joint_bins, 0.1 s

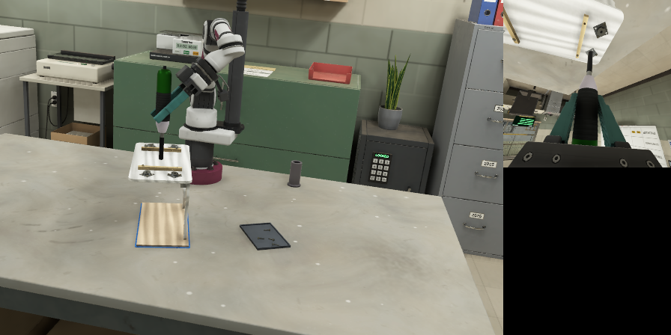R joints -22 35 62 -74 95 61, 530 32 342, 36 -61 -70, 87 50 0, 36. Camera 1778 473 669, -94 -15 -32, -19 98 9

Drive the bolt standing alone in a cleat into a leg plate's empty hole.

133 122 139 131 119 132 2
